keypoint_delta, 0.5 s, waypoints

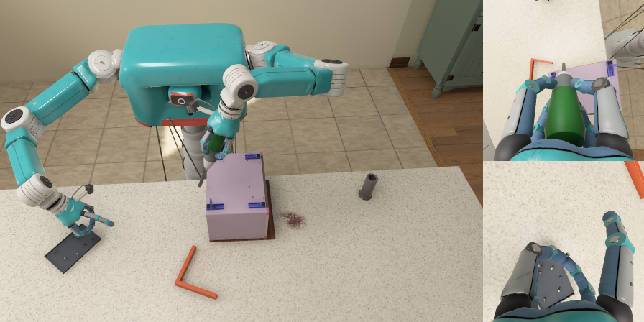R -465 999 597, 44 90 2, -15 10 -98, 0, tips 0 -5 110, 76 0 121, 0 6 110, -76 0 122. L -80 748 683, -34 93 -14, -54 -7 84, 29, tips 0 23 122, 21 0 123, 0 -19 122, -21 0 122. Base. Camera 1088, -1 76 65, 100 1 0

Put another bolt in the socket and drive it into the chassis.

R580501518557459504563457504t500505497m500492494r500500500 L432583508468476474444472494t500475485i460496468m499537471r539496471 B500500500
